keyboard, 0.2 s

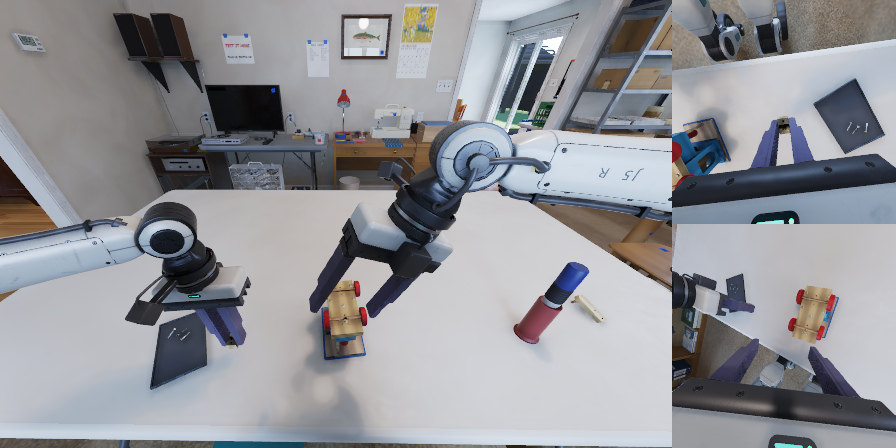R 16 295 226, -43 90 1, 88 42 21, 92. L -204 428 252, 8 100 1, -100 8 -2, 19. Base. Camera 496, 0 54 84, 100 0 0

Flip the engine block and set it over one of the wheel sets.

R> d9 r17 s12 i2 q3 j14 x40 L> d9 r33 i1 e10 l8 x19
